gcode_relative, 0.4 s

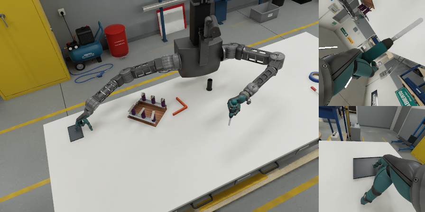R 276 -945 18, 37 -6 -92, -33 -94 -7, 71, tips 15 -12 123, 16 106 123, 6 43 75, -10 41 66. L 629 13 255, 93 -36 -4, 37 93 3, 0, tips 36 -63 103, 20 -36 69, 5 -35 69, -9 -33 62. Base. Camera 1487 -534 1340, -69 9 -71, 21 97 -8

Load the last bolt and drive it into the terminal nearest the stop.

T1 G91 G1 X1.4 Y-1.2 Z3.1 A0.0 B0.0 C0.0 S71.3
T2 M100 (index) -1.4 0.0 -0.5
